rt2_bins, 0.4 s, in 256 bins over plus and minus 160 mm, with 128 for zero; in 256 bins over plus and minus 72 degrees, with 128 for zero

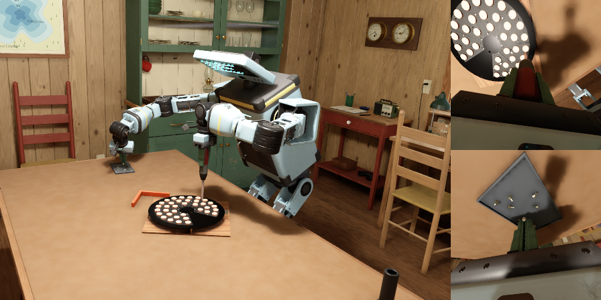R 552 -437 40, -23 -38 -90, 85 -52 0, 2. L 421 129 196, 1 0 -100, -87 -50 -1, 32. Base. Camera 1226 1461 719, -54 -79 -29, -84 55 6

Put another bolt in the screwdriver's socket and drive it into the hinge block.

0 128 128 128 128 128 128 255 128 128 128 128 128 128 255 128 128 128
